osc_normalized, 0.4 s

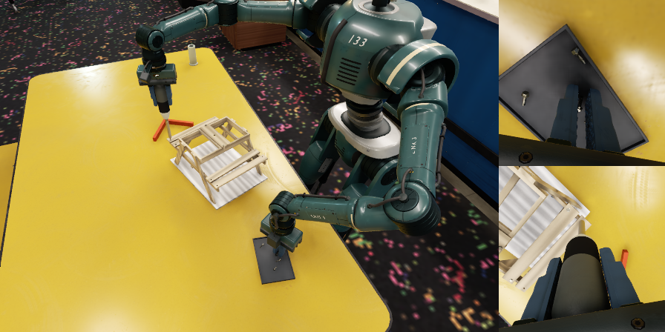R 591 -247 272, 1 1 -100, 96 -27 1, 36. L 394 257 15, 0 1 -100, -49 87 0, 9. Base. Camera 667 712 885, -26 -66 -70, -93 37 0

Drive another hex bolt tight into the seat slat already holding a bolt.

[-0.007, -0.003, 0.015, 0.000, 0.000, 0.000, 1.00, -0.001, -0.002, 0.001, 0.000, 0.000, 0.000, 1.00, 0.000, 0.000, 0.000]
